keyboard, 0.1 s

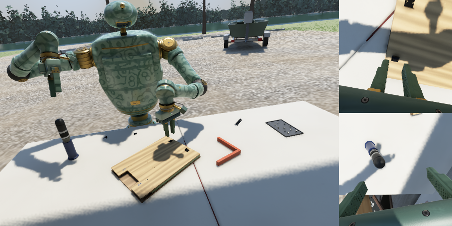R -490 211 719, 6 91 -42, 67 -35 -65, 110. L -39 460 740, 0 100 -1, -73 0 -68, 25. Base. Camera 534, -4 44 90, 100 9 0

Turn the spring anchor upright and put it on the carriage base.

L> r1
